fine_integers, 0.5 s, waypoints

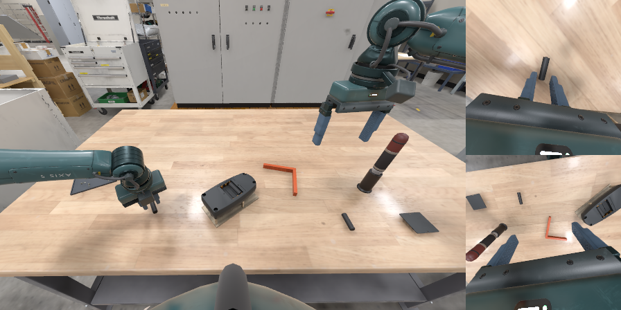R 448 -251 1046, 0 0 -100, -13 99 0, 108. L 439 258 808, 20 12 -97, 56 -83 1, 27. Base. Head 0 39. Camera 115 0 1262, 78 0 -63, 0 -100 0
44806,-25114,104619,-1982,31349,-27,10831,43921,25761,80813,-29263,-8969,-3493,2677,0,0,0,2,6789

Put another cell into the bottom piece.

44801,-25114,104585,-1982,31354,-36,10831,46543,27521,78918,-30442,-9224,2915,2677,5,-7,0,-5,6788
